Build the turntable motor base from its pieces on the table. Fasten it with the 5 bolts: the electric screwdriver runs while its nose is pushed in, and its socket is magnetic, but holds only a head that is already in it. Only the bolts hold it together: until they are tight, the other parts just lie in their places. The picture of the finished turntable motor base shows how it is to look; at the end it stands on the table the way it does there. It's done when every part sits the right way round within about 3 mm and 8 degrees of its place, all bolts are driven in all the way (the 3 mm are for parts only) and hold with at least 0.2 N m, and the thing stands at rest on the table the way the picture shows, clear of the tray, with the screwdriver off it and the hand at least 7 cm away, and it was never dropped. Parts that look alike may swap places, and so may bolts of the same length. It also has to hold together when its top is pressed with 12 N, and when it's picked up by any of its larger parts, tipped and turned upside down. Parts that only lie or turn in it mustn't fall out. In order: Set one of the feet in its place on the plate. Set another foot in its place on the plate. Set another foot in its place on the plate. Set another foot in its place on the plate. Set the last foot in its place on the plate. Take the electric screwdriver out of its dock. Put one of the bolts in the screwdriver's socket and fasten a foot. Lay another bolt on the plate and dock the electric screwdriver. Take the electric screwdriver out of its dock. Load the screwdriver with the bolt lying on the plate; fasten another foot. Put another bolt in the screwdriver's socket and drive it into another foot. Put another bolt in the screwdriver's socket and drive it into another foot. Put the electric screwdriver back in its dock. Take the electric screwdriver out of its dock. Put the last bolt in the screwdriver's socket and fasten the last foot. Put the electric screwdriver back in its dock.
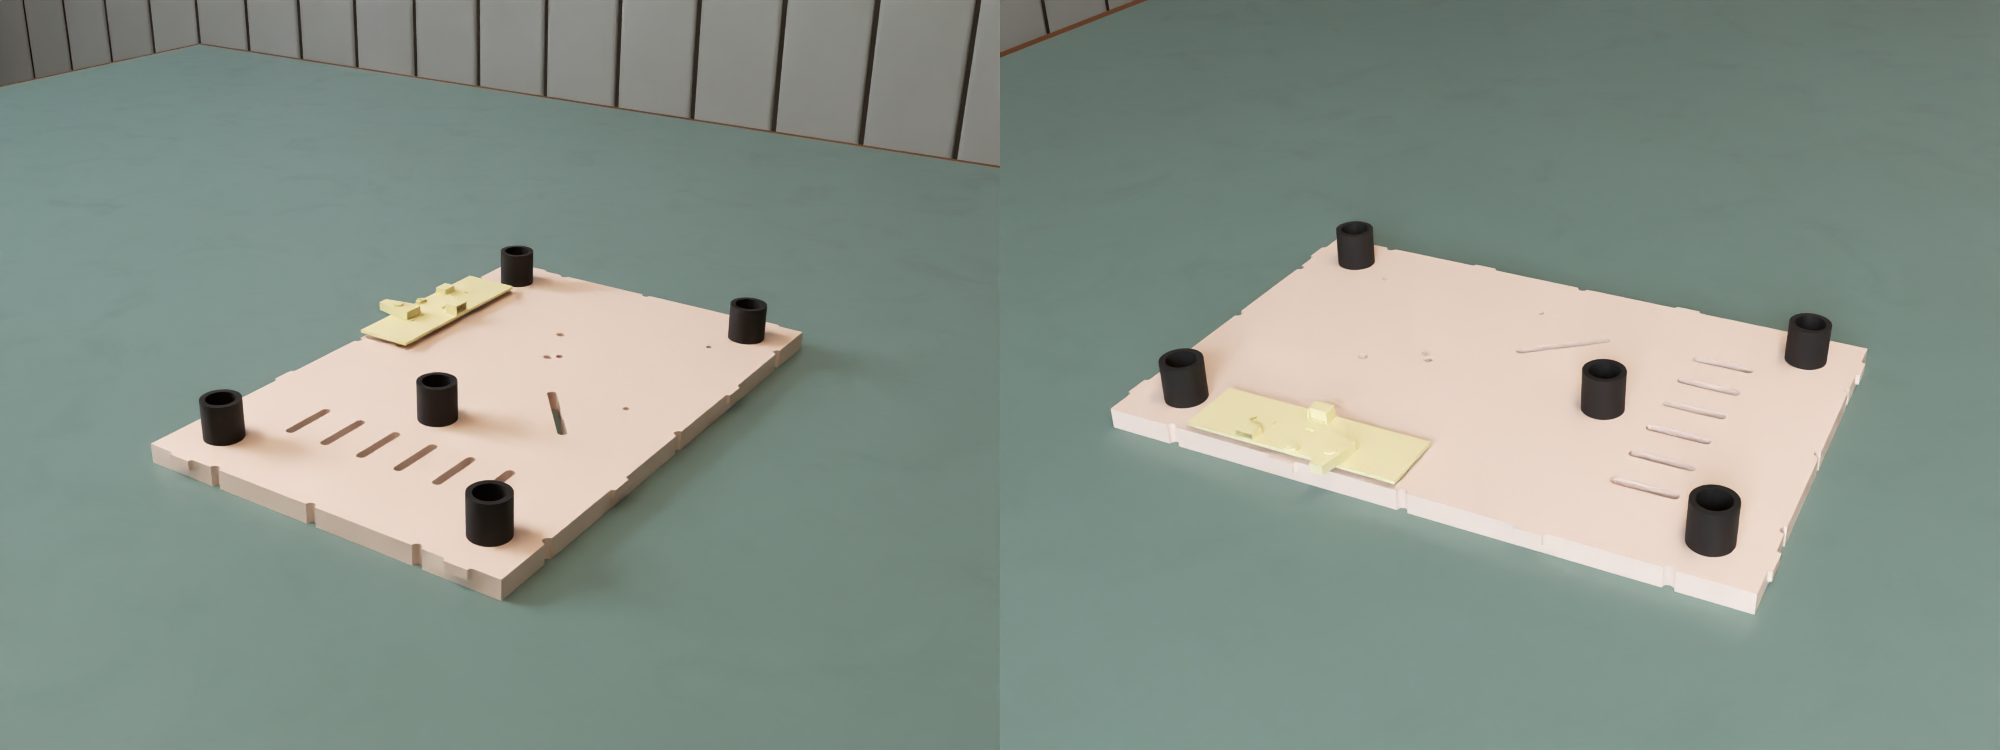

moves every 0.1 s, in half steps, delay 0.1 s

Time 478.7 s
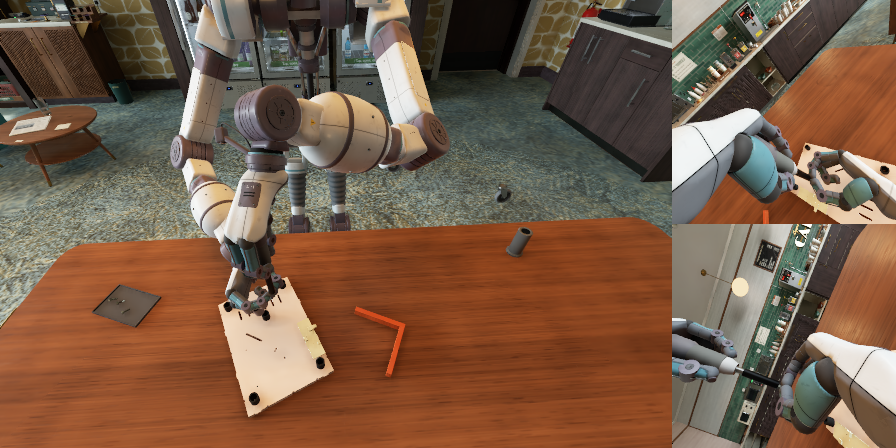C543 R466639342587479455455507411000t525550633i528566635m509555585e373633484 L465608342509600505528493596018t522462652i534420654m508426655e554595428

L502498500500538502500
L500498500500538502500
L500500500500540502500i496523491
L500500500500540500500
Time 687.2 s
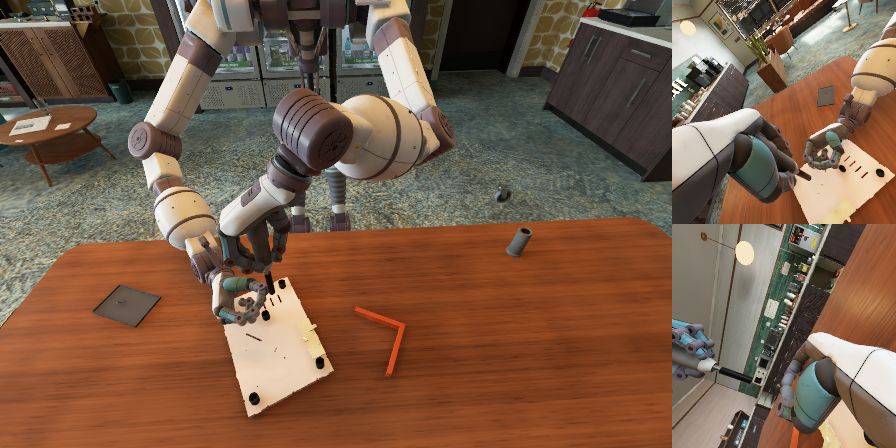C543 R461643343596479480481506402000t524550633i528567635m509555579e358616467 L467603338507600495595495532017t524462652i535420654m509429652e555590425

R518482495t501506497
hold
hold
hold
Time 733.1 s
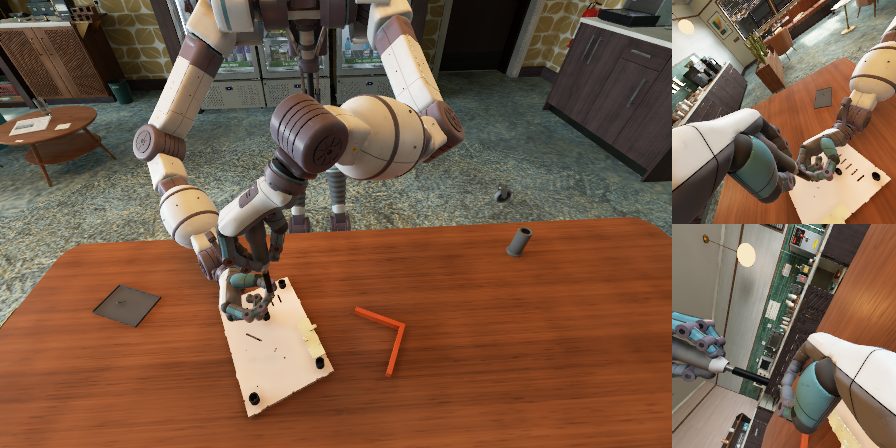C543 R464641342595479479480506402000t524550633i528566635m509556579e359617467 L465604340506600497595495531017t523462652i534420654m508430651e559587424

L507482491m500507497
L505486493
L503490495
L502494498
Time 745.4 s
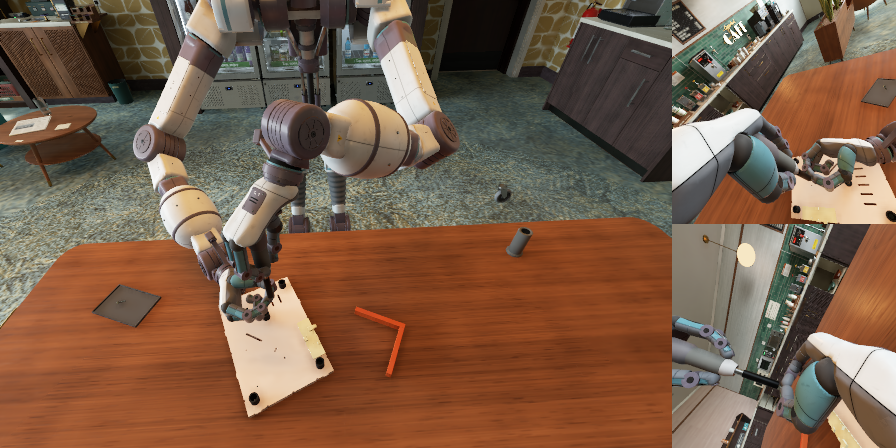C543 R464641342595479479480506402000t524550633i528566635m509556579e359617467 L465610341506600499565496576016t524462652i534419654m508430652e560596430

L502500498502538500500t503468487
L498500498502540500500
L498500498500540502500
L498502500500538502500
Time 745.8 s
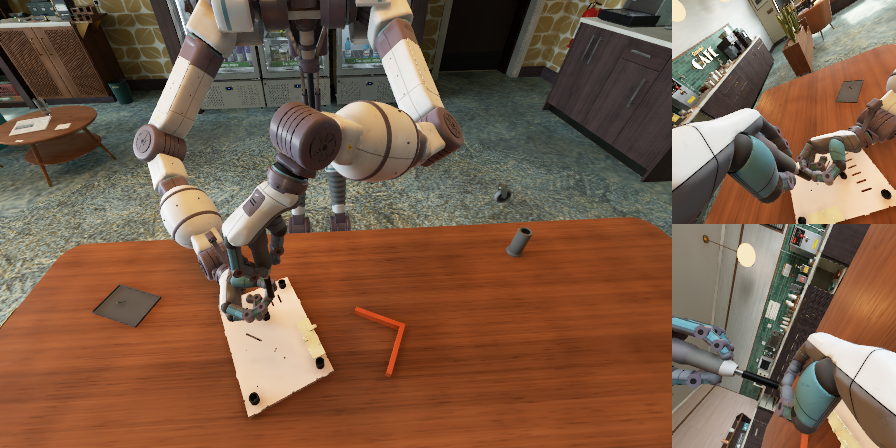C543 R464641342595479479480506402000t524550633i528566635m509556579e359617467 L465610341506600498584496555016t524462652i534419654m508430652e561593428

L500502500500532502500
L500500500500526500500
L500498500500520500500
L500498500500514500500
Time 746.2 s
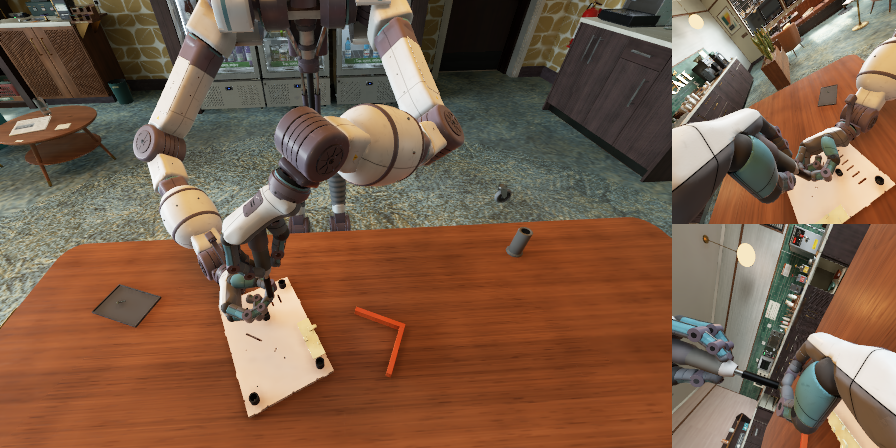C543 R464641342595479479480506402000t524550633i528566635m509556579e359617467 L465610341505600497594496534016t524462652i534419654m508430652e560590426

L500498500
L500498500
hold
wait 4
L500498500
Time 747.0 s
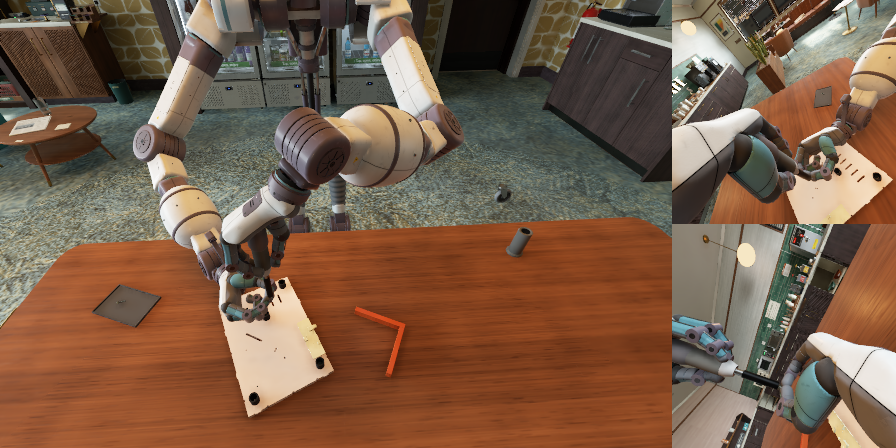C543 R464641342595479479480506402000t524550633i528566635m509556579e359617467 L465609341505600497595497532016t524462652i534419654m508430652e560590426

L500496500
L500494500
L500494500
hold
hold
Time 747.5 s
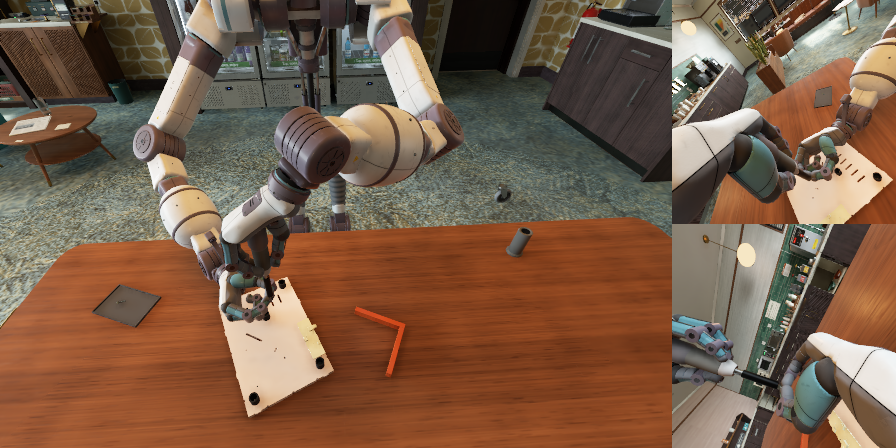C543 R464641342595479479480506402000t524550633i528566635m509556579e359617467 L465609340505600496595497532016t524462652i534419654m508430652e560589426

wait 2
Li496522492
hold
L502500502
L502502502
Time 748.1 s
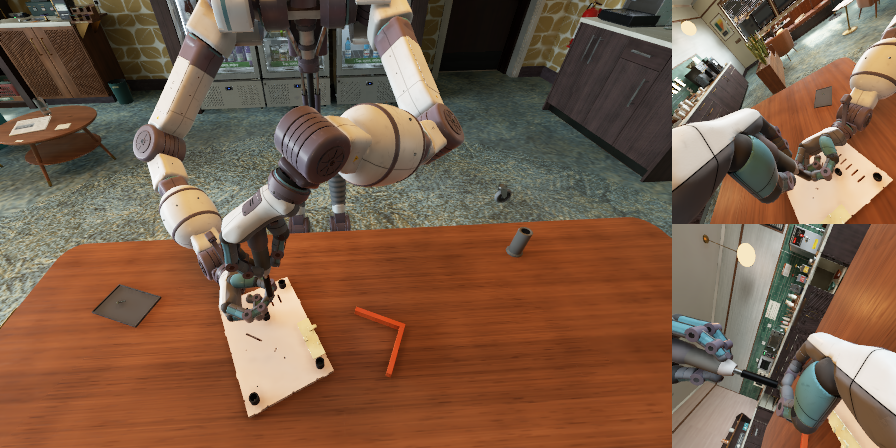C543 R464641342595479479480506402000t524550633i528566635m509556579e359617467 L465609340505600496595497532016t524462652i534419654m508430652e560589426

L502504502
L500504500
L500506500
L498508502t503468487
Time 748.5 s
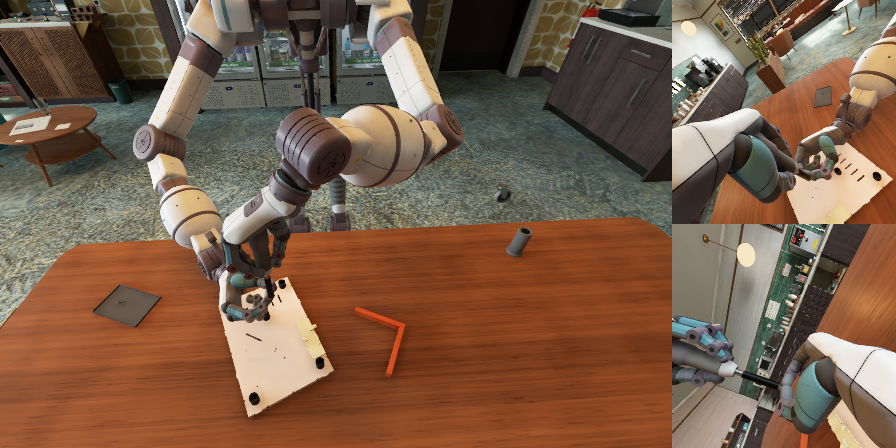C543 R464641342595479479480506402000t524550633i528566635m509556579e359617467 L465610341505600496595497532016t524462652i534419654m508430652e560590426

L498508502
L500508500
L500510500
L500510500
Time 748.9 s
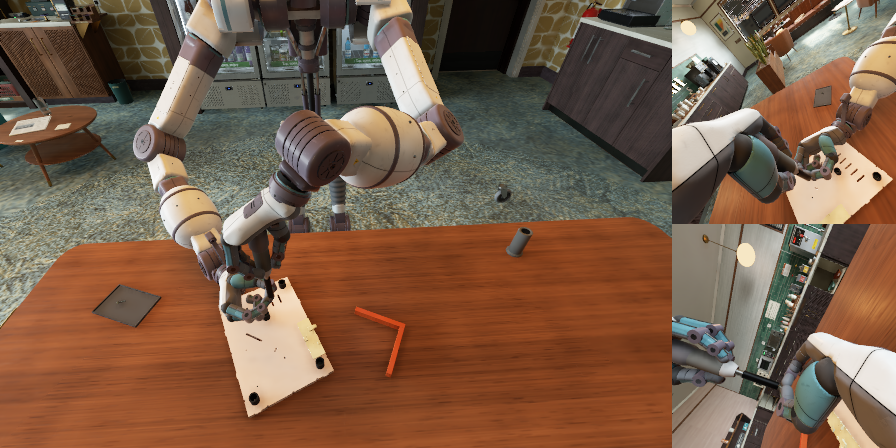C543 R464641342595479479480506402000t524550633i528566635m509556579e359617467 L465610341505600497595497532016t523462652i534419654m508430652e560590426

L500512502
L500512502
Rt502508496 L502514500
R502498502i502491495 L498494500i497521493
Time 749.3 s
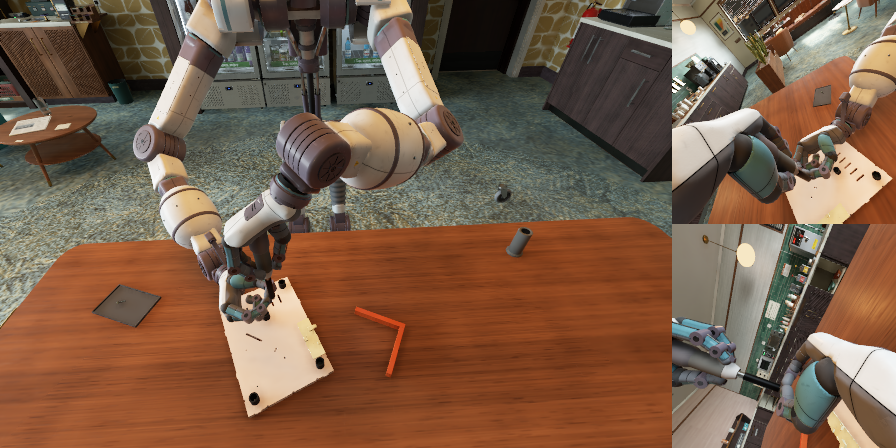C543 R464641342595479479480506402000t524551633i527567636m509556579e359617467 L465612341505600497595496532016t523462652i534420654m508430651e560591426

hold
Lt503468487
R500504502
hold
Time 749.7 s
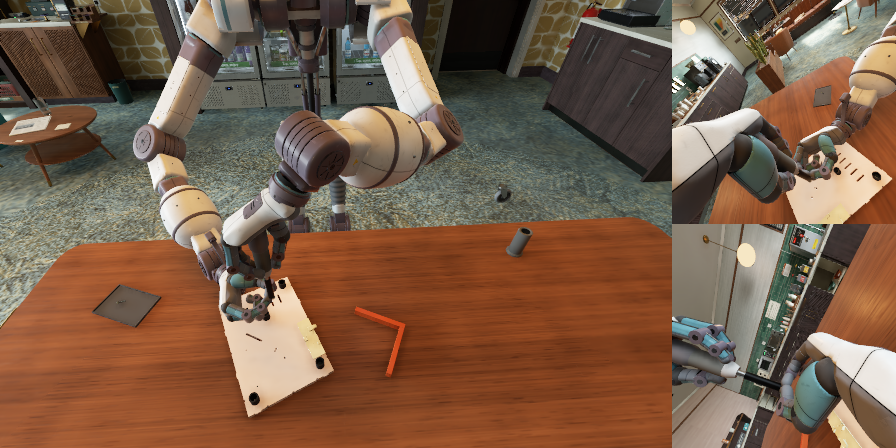C543 R464641342595479479480506402000t525551633i528567636m509556579e359617467 L465611341505600497595496532016t523462652i534420654m508430652e559590426

R500500500
hold
L500496500
hold
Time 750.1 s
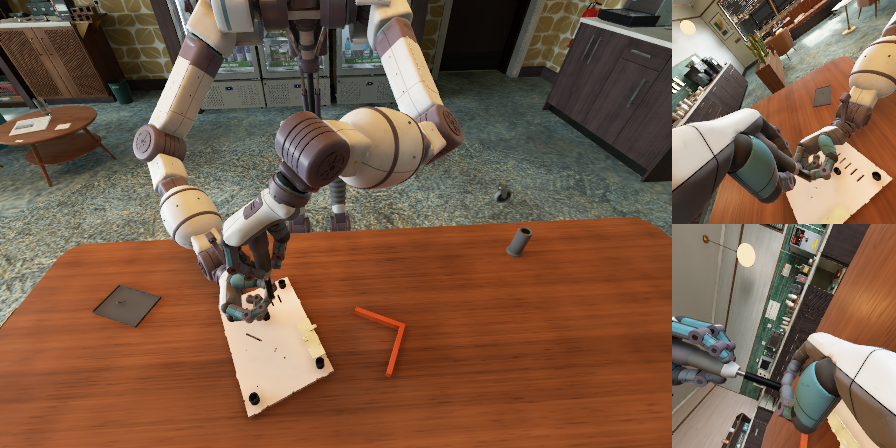C543 R464641342595479479480506402000t525551633i528567636m509556579e359617467 L465611341505600497595496532016t523462652i534420654m508430652e559590426

L500494500
hold
Rt501508496
R500500500 L500496502
hold
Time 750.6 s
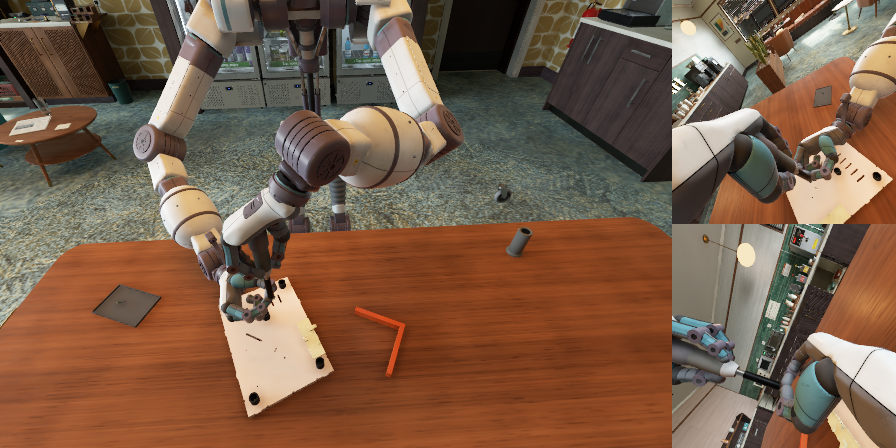C543 R464641342595479479480506402000t524551633i528567636m509556579e359617467 L465610341505600496595497532016t523462652i534419654m508430652e560590426

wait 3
L500496500t502468487
hold
L502494500
Lm501506497
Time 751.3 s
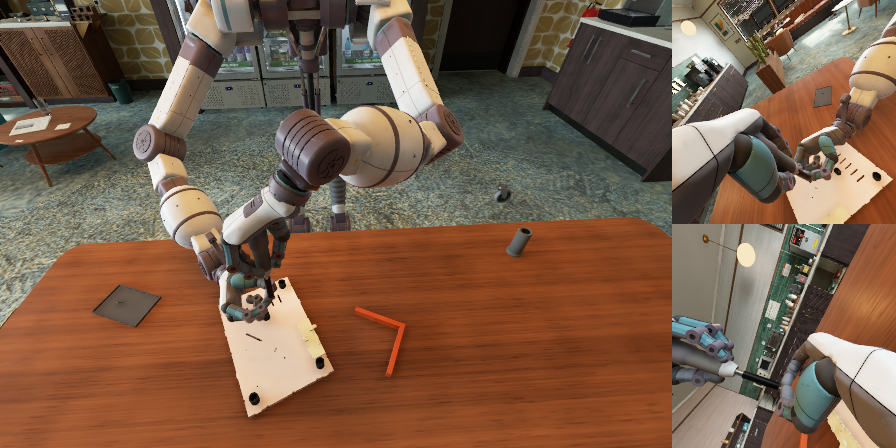C543 R464641342595479479480506402000t524551633i528567636m509556579e359617467 L465610341505600496595497532016t523462652i534420654m508430652e560590426

hold
hold
hold
hold
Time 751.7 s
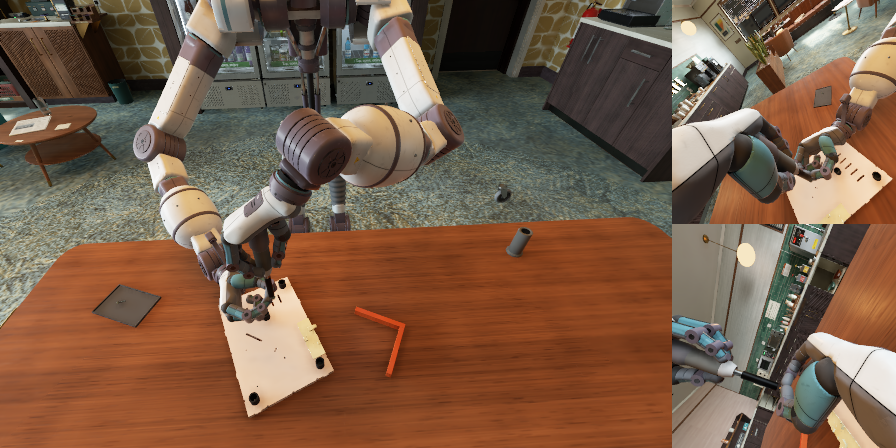C543 R464641342595479479480506402000t524551633i528567636m509556579e359617467 L465610341505600496595497532017t523462652i534420654m509430652e560590426

Lt503468487
L500496500
L502494500
Ri501490494 L502492500
L500492500
L500490502
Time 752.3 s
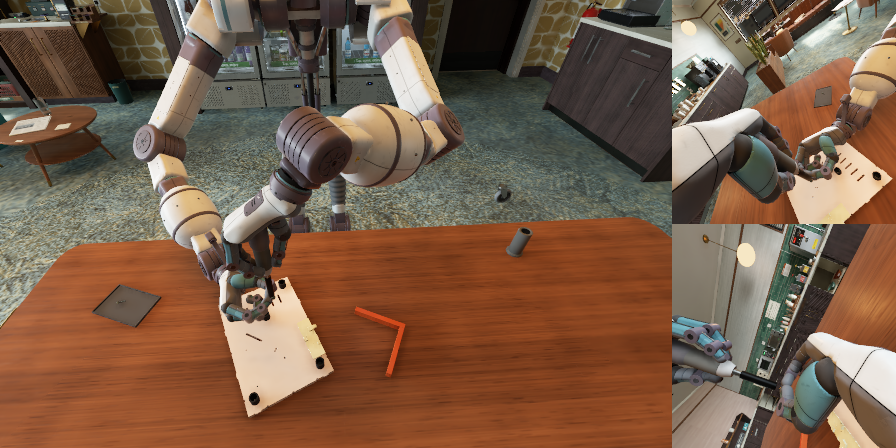C543 R464641342595479479480506402000t524550633i527567636m509556579e359617467 L465609341505600496595497532017t523462652i534420654m509430652e560590426

L500490502
L500490500
L500490500502502500500
L502486498
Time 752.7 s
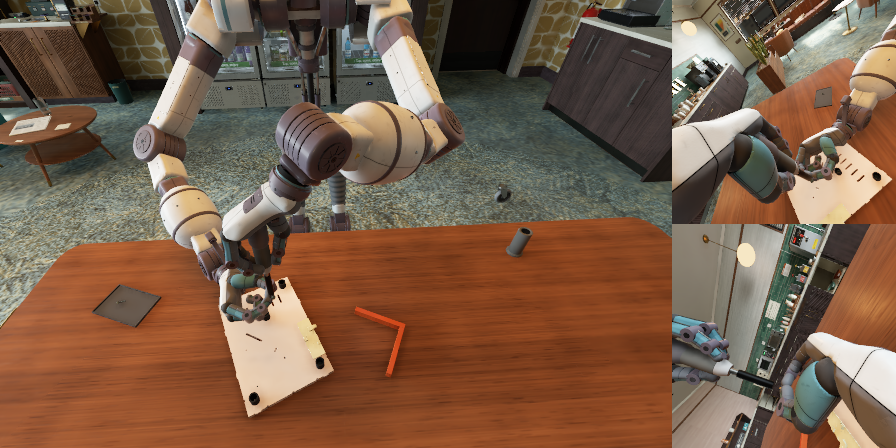C543 R464641342595479479480506402000t524550633i527567636m509556579e359617467 L465607341505600497595496531017t523462652i534420654m509430652e560589425

Rt502508497 L503482495500500500500t504468487
L507480491
L509476491i496522492
Rt501508496 L507478491
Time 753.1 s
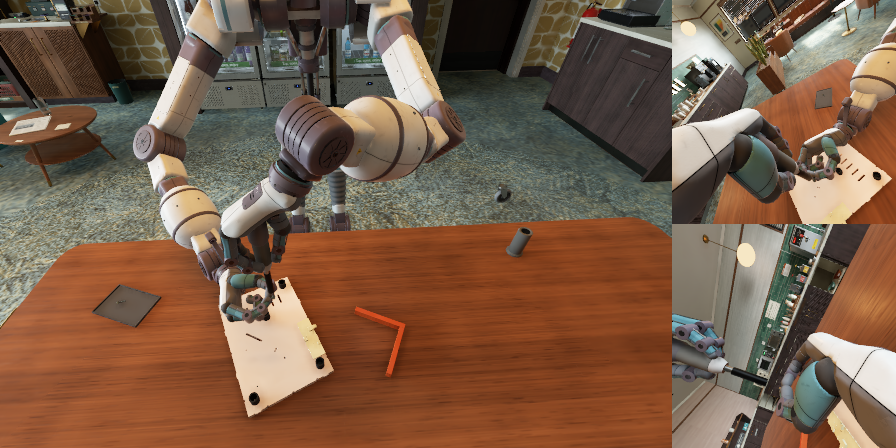C543 R464641342595479479480506402000t525550634i527567636m509556579e359617467 L467604339505600497595496531017t524462652i534419654m509430652e560587424

L505482493
L503488495
hold
L500494500
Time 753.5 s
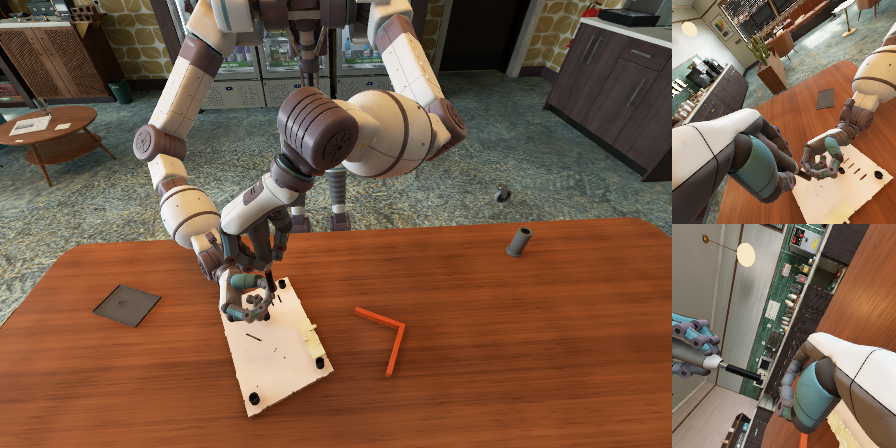C543 R464641342595479479480506402000t525550634i527567636m509556579e359617467 L467602338505600497595496531017t524462652i534419654m509430652e560585424

hold
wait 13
L499506504
L497518510502500498500
L496528517
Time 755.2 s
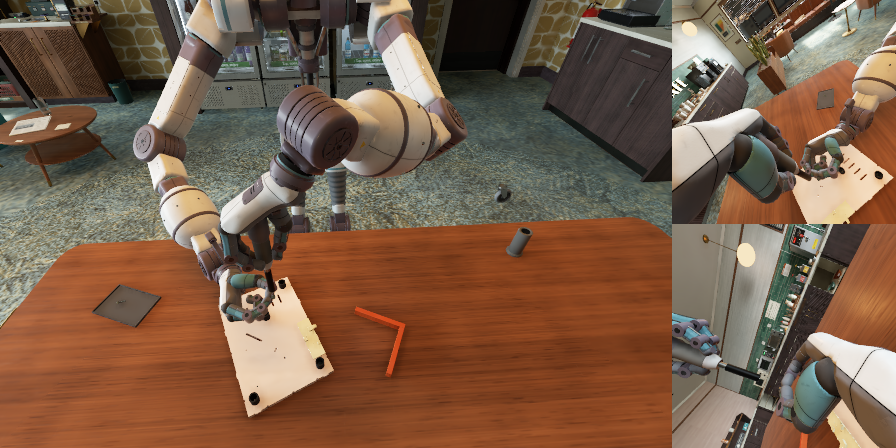C543 R464641342595479479480506402000t525550634i527567636m509556579e359617467 L467602338505600497595496531017t524462652i534419654m509430652e560585424

L494528515
L496522511
L499514506
L500506502
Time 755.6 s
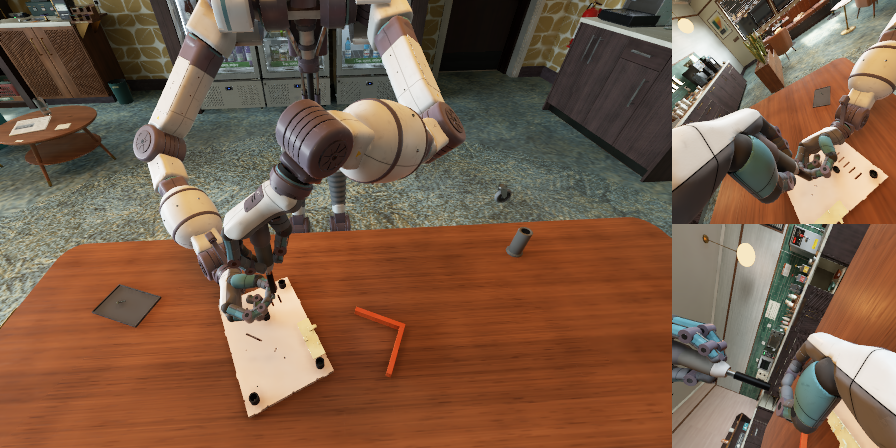C543 R464641342595479479480506402000t525550634i527567636m509556579e359617467 L466608341506600498595495531017t524462652i534419654m509430652e560589426

hold
hold
hold
hold
hold
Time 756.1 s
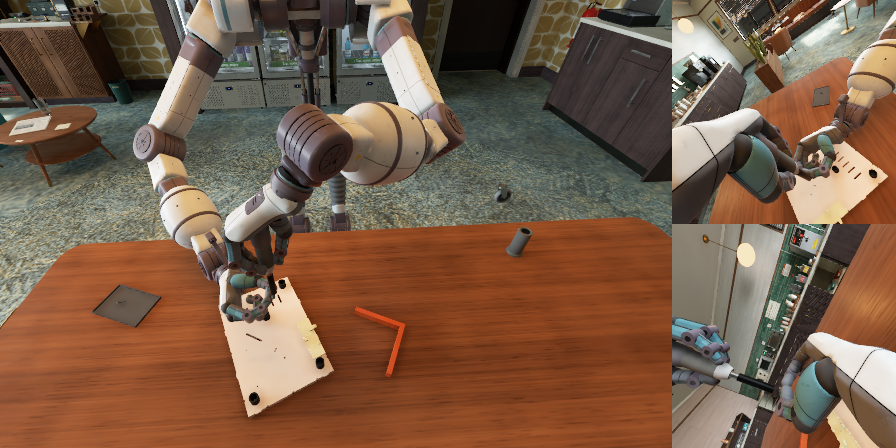C543 R464641342595479479480506402000t525550634i527567636m509556579e359617467 L466609341506600497595495531017t524462652i534419654m509430652e560589426

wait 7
L498498498
Rt500508496 L495500495
L493500493
L495502497
L498502498
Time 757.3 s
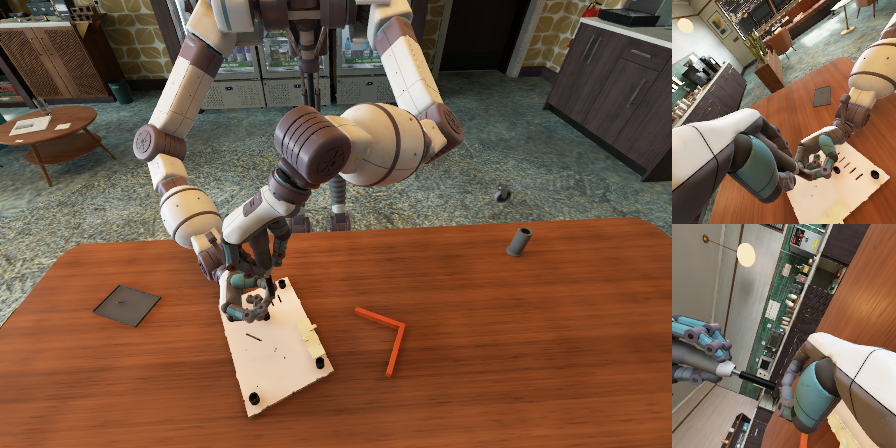C543 R464641342595479479480506402000t524550634i527567636m509556579e359617467 L465609340506600498595495531017t524462652i534419654m509430652e559589425

L500502500
L500502500
L500502502
L500502502
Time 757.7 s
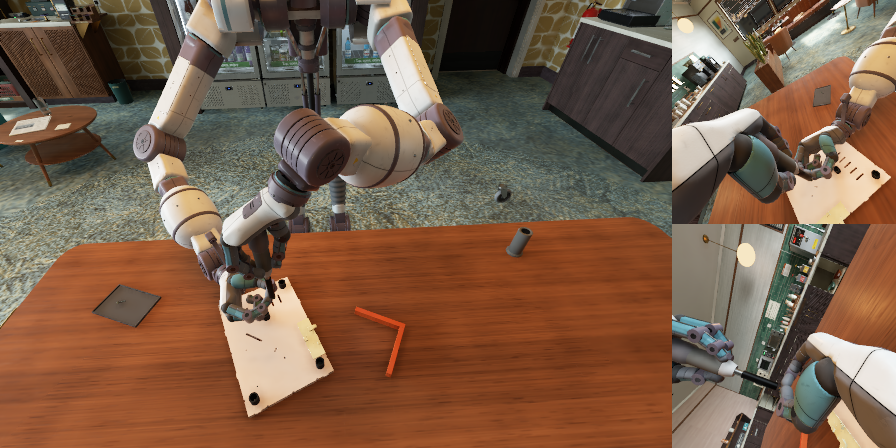C543 R464641342595479479480506402000t524550634i527567636m509556579e359617467 L465610340506600497595495531017t524462652i534419654m509430652e559589425

L500502502
R500498500 L500502500
L500502500
L500502500
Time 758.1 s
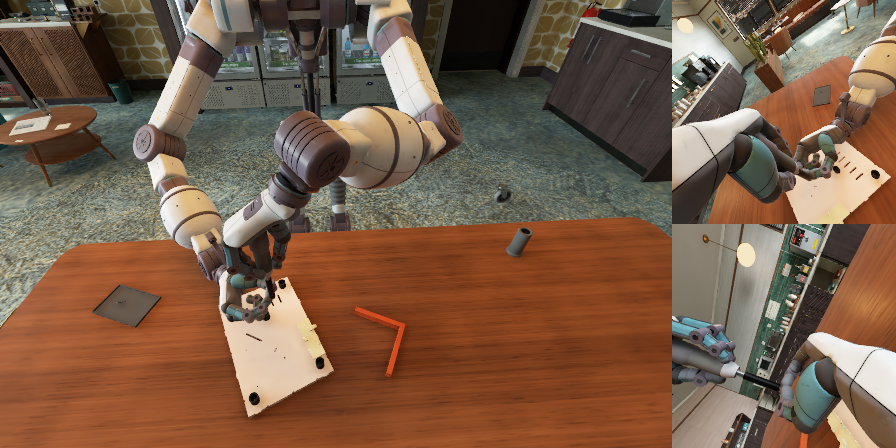C543 R464641342595479479480506402000t524550634i527567636m509556579e359617467 L465611340506600497595495531017t524462652i534419654m509430652e559590426

L500498500
hold
hold
hold
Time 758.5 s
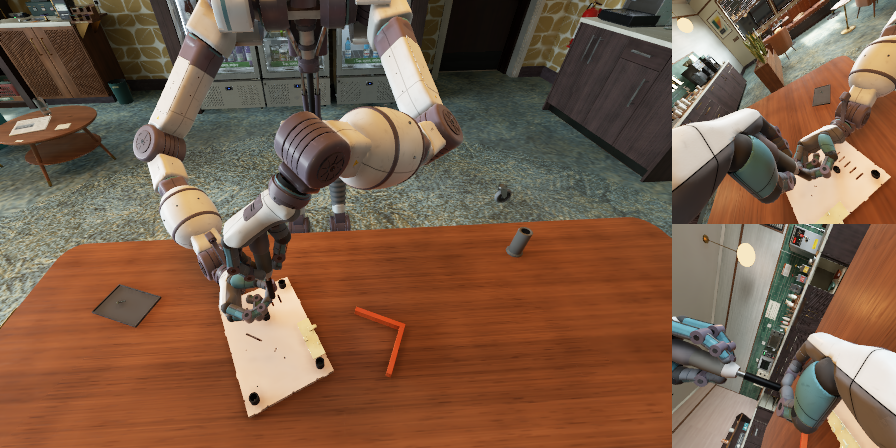C543 R464641342595479479480506402000t524550634i527567636m509556579e359617467 L465611340506600498595495531017t524462652i534419654m509430652e559590426

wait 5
Li496521492
L500500502
L500500502500490500500
L500500502500476500500
L502500502500466500500i497522493
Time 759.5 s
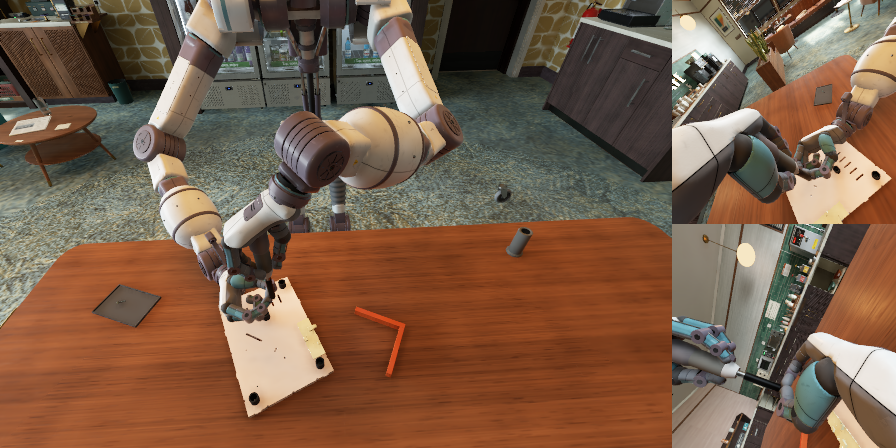C543 R464641342595479479480506402000t524550634i527567636m509556579e359617467 L465611340506600498592495538017t524462652i533419654m509430652e559590426

L502500502498462500500
L502500500498460500500
L500498500498460500500t502468487
L500498500500460500500
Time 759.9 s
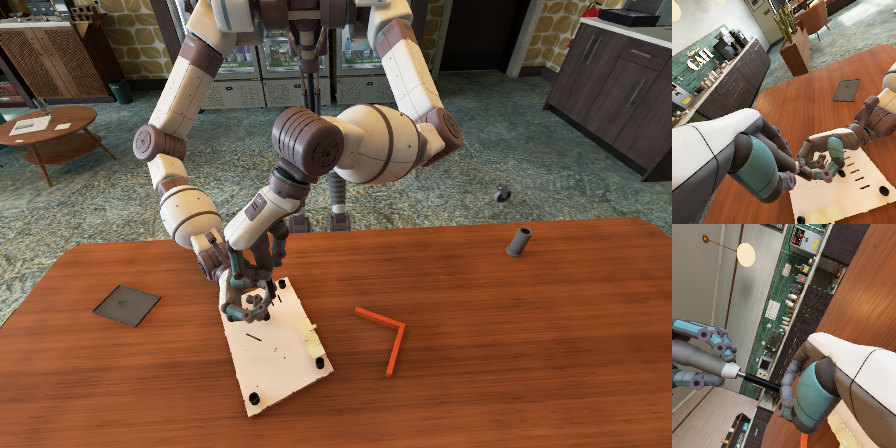C543 R464641342595479479480506402000t524550634i527567636m509556579e359617467 L466611340506600500581495559017t524462652i534419654m509430652e561593428

L500500502500462500500
L500500502498462498500
L500500502498460498500
L500498502498460498500
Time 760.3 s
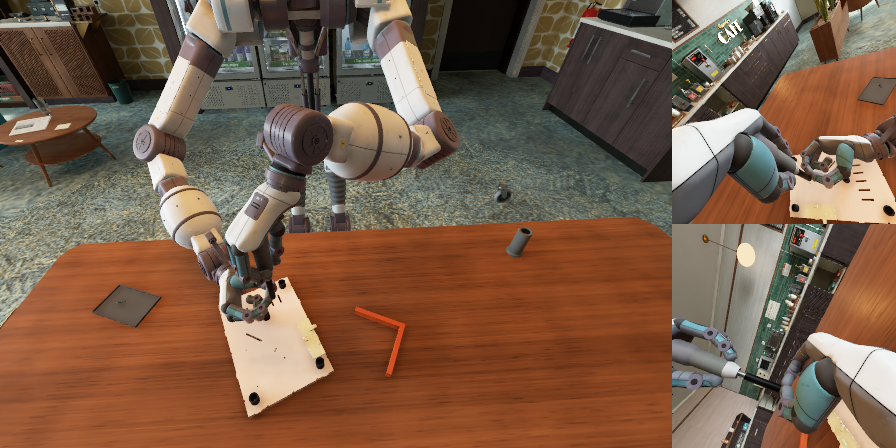C543 R464641342595479479480506402000t524550634i527567636m509556579e359617467 L466611341507600502561494579017t524462652i534419654m509430652e560595429

L500498502498460500500
L500500502498462500500
L500500502500466498500
L500500502500472498500
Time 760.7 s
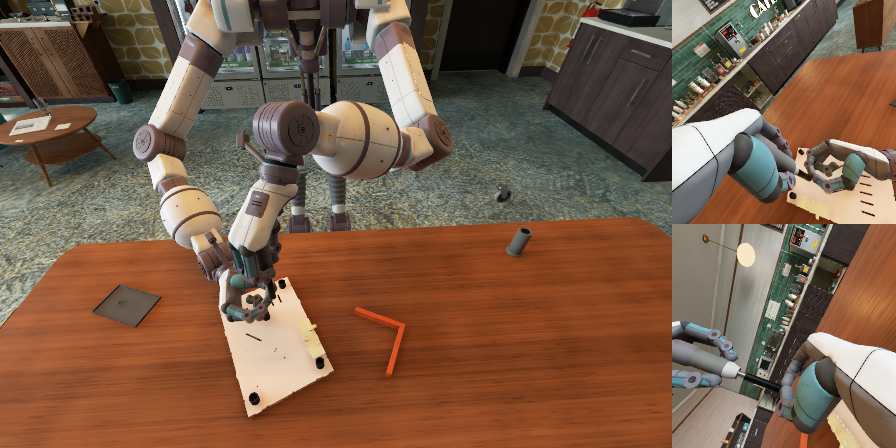C543 R464641342595479479480506402000t524550634i527567636m509556579e359617467 L466611341505600504535494594017t524462652i534419654m509430652e556598430

L500498500498476498500
Ri502490493 L500498502498484500500
L498496502500490500500
hold
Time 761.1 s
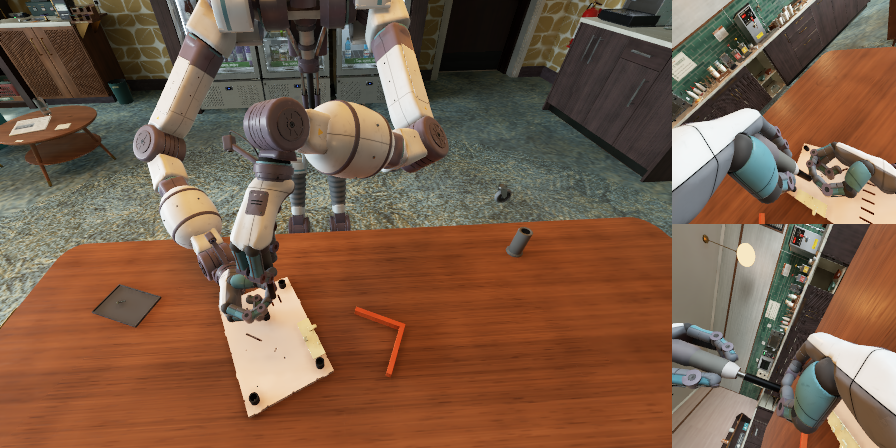C543 R464641342595479479480506402000t524550634i527567636m509556579e359617467 L466611342505600505523494597017t524462652i534419655m509430652e554599430

hold
hold
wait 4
L500496500
L500494500
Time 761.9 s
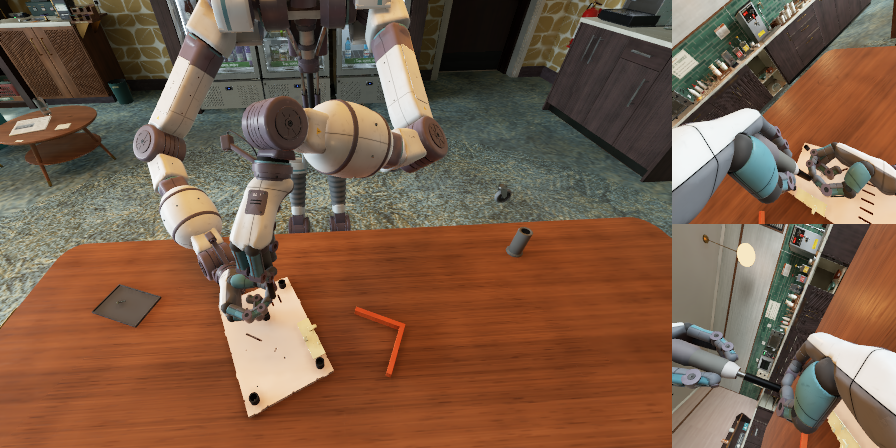C543 R464641342595479479480506402000t524550634i527567636m509556579e359617467 L466611342505600505522494597017t524462652i534419655m509430652e553599430

hold
L500496500
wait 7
Lm499507497
hold
hold
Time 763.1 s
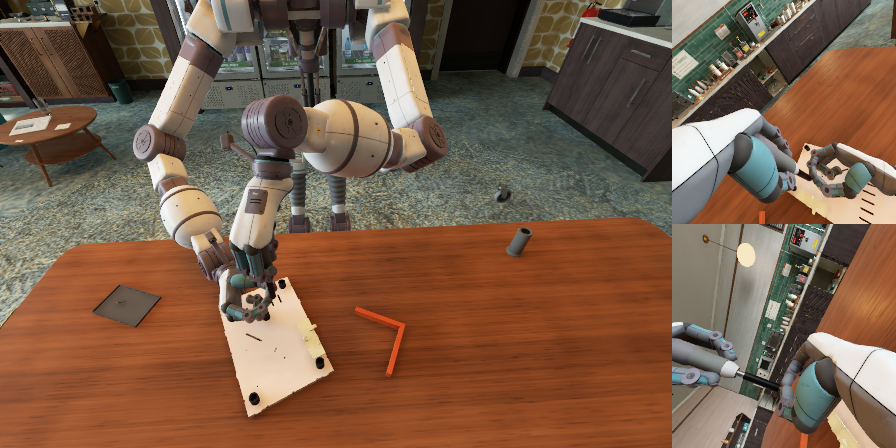C543 R464641342595479479480506402000t524550634i527567636m509556579e359617467 L466610341505600505522494597017t524462652i534419655m509430652e553599430

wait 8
Rt502507496
L500498498
L500498498498500498500
L498500498
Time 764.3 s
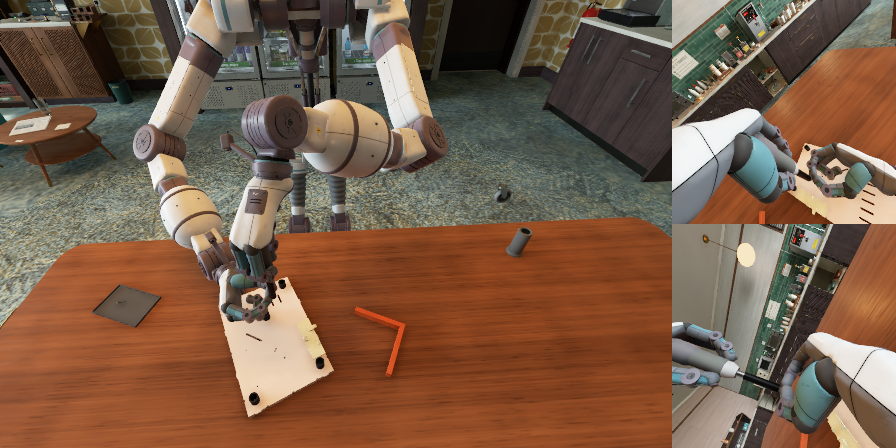C543 R464641342595479479480506402000t524550634i528567635m509556579e359617467 L466610341505600504522494597017t523462652i533419655m508430652e553599430

Rt501508496
L500502500
hold
L502502500500510500500
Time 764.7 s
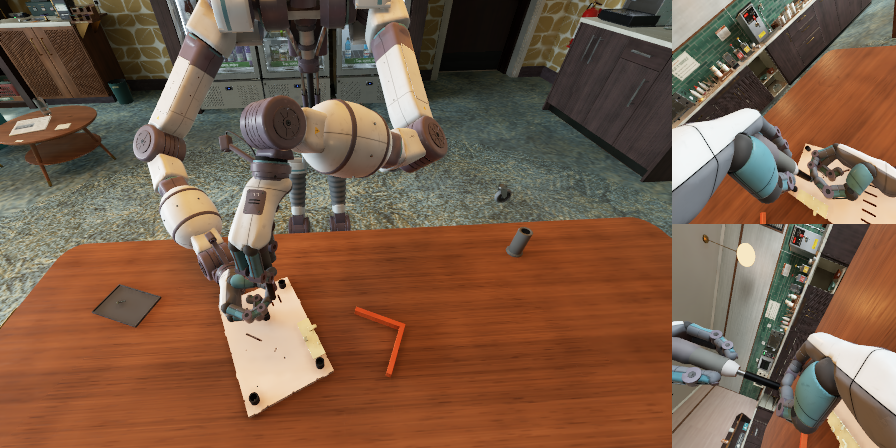C543 R464641342595479479480506402000t524550634i528567635m509556579e359617467 L466611341506600504522495597017t523462652i533419655m508430652e553599430

L500502500500524500500t502469488
L500502500500534500500e526490500
L500500498500538502500
L502500498500538502500
